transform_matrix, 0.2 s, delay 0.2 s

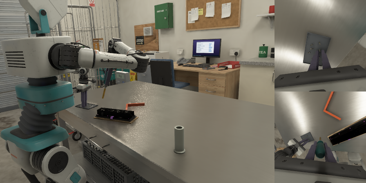R 449 -21 211, 0 41 -91, -54 -77 -35, 30. L 450 235 16, -4 11 -99, -92 -38 0, 13. Base. Camera -490 -983 472, 77 59 -25, 59 -80 -6
right matrix: 0.841 -0.542 0.004 0.449 -0.495 -0.766 0.411 -0.021 -0.220 -0.347 -0.912 0.211; gripper: 0.030
left matrix: 0.379 -0.925 -0.044 0.450 -0.918 -0.381 0.112 0.235 -0.120 -0.002 -0.993 0.016; gripper: 0.013
base: 0.000 0.000 0.000

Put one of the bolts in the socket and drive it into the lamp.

right matrix: 0.841 -0.542 0.004 0.449 -0.495 -0.765 0.411 -0.021 -0.220 -0.348 -0.911 0.212; gripper: 0.000
left matrix: 0.379 -0.924 -0.044 0.450 -0.918 -0.381 0.112 0.236 -0.120 -0.003 -0.993 0.016; gripper: 0.000
